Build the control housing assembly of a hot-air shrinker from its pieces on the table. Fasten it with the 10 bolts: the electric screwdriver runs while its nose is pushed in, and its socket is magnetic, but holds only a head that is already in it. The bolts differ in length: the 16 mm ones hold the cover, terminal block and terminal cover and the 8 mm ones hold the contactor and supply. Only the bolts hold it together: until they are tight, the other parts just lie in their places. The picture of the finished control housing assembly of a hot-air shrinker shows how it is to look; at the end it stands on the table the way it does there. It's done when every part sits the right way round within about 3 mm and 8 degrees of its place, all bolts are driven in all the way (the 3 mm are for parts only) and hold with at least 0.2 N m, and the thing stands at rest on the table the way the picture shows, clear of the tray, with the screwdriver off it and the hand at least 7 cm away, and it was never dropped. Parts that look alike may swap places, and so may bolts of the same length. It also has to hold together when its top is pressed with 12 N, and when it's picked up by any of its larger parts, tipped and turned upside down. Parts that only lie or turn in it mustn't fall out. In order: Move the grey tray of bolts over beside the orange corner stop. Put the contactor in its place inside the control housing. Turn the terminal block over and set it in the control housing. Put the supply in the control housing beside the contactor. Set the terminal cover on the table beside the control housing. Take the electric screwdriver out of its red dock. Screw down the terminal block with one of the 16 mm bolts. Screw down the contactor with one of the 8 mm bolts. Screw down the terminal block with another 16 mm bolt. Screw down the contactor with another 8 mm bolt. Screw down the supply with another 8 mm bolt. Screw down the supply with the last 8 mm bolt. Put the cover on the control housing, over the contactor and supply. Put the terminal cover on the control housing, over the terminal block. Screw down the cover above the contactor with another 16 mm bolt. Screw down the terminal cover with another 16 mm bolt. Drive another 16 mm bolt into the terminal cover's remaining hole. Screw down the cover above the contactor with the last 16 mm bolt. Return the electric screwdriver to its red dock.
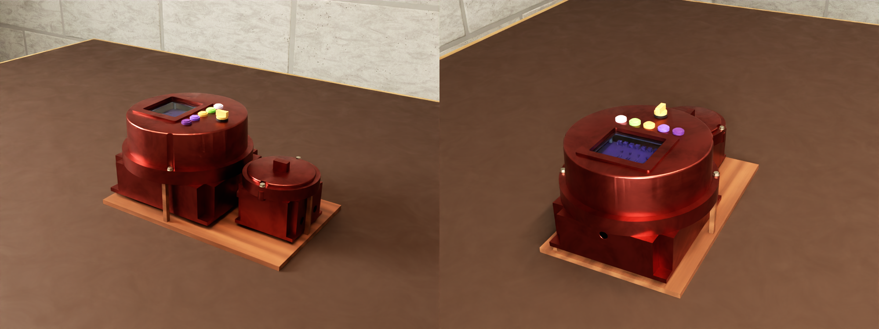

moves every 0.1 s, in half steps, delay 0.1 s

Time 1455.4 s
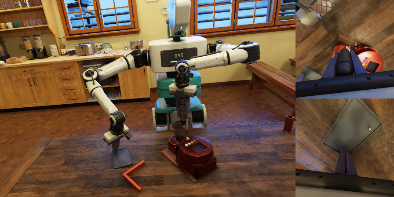C523 R436674478476594525428500431002e413573513 L534627477500600499586500450036e609549472

L500506500
hold
hold
hold
L502508500
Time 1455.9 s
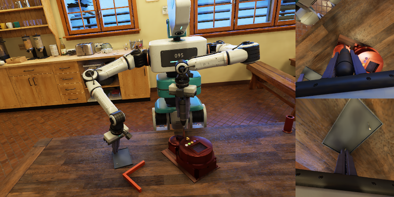C523 R436674478476594525428500431002e413573513 L534627477500600500587500450036e608549472

hold
hold
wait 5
L500508500
hold
hold
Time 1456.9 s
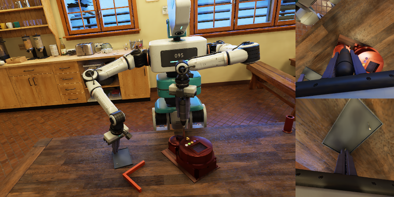C523 R436674478476594525428500431002e413573513 L534627477500600499586500450036e608549472

hold
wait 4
L502508500
hold
hold
hold
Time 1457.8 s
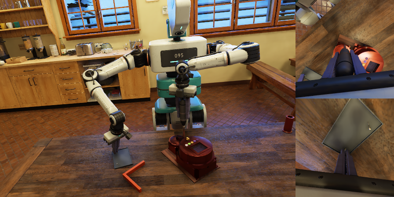C523 R436674478476594525428500431002e413573513 L534627477500600500586500450036e609550472

hold
hold
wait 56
L500504500
L500496502
L500488502
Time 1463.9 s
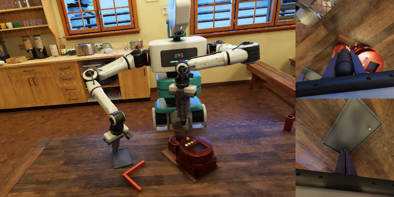C523 R436674478476594525428500431002e413573513 L534626477500600499586500450036e609549472

L502476502
L500454500
L498450498e501470504
L500462500
L500474500
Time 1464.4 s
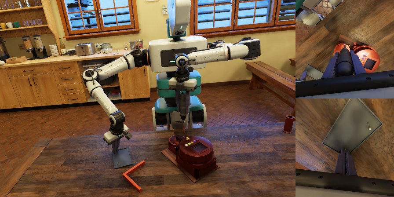C523 R436674478476594525428500431002e413573513 L534617477500600499586500450036e609544473

hold
hold
hold
hold
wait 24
R500500500 L506492501
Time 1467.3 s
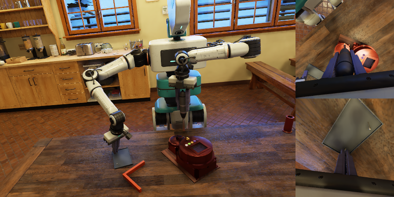C523 R436674478476594525428500431002e413573513 L534616477500600499586500450036e609543473

R500496500 L516486499
R502484500 L535474500
R508472497 L553460501
R523462494497498494500 L567448502
R542454495496496489500 L578444503
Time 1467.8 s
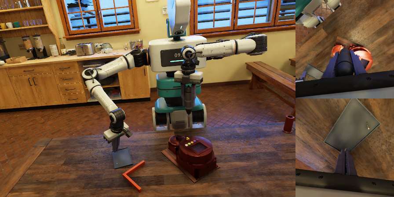C523 R438669477478595524428501430002e412571514 L546608477500600499586500450036e621540476

R562454495495496483500 L577444501e573478536
R579460498494494477500 L573450501
R590464502493492473500 L563464501
R596466503490492469500e495488505 L547480500
R598468503490492469500 L529498501e525500514
